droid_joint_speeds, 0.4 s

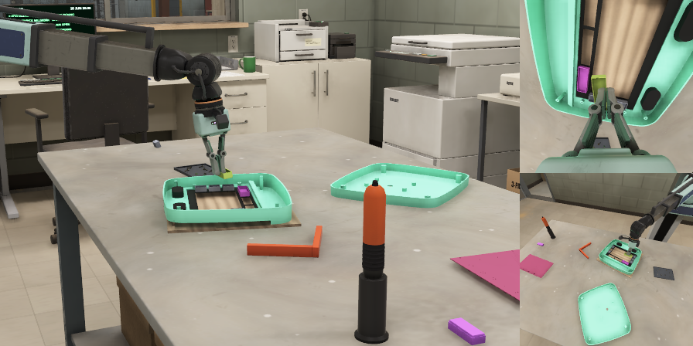R joints 33 82 118 118 0 -75 -122, 650 -391 81, 11 -5 -99, -99 3 -11, 0. Torso joints 675. Base. Camera 70 -1980 473, 38 89 -23, 92 -40 -1

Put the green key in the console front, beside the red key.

[0.09, -0.03, 0.056, 0.056, -0.01, 0.06, 0.35, 1.00, 0.000, 0.000, 0.000, 0.000]
